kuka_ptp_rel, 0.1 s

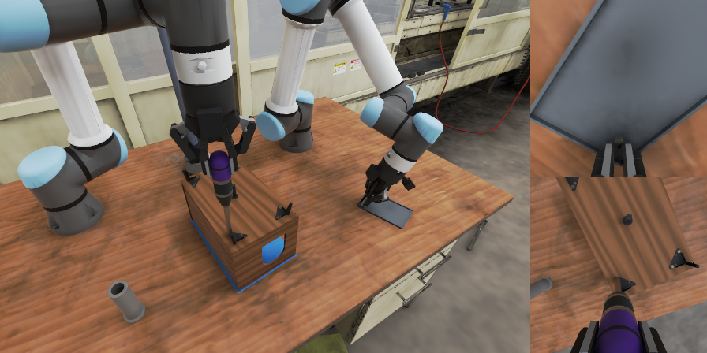R joints 25 7 81 88 90 45, 495 -69 1118, 0 0 -100, 34 94 0, 34. L joints -22 13 125 123 79 -146, 486 396 791, -18 -27 -94, 84 -54 0, 8. Camera 861 -183 1394, -67 38 -64, 50 87 -2

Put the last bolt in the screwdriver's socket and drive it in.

R: GRIP(23.8)
L: GRIP(9.0)
